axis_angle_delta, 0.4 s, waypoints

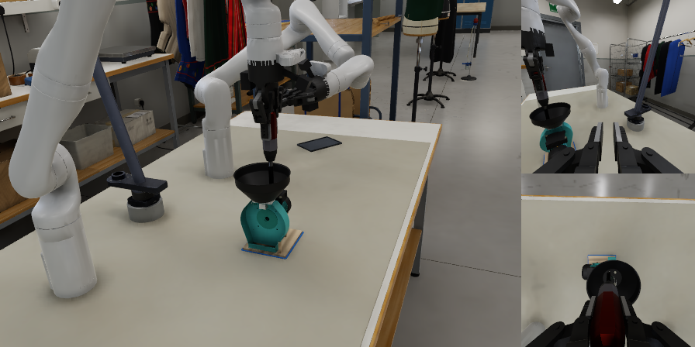R 424 -39 313, 0 1 -100, 3 -100 -1, 30. L 334 241 290, -50 -86 -12, -86 51 0, 14. Camera 821 -890 605, -41 82 -39, 90 42 -6

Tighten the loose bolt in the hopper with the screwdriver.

right position: 0.1 -0.1 -0.1; rotation: 0.83 -0.54 0.15 0.1; gripper: 0.0
left rotation: -0.81 0.33 0.48 0.2
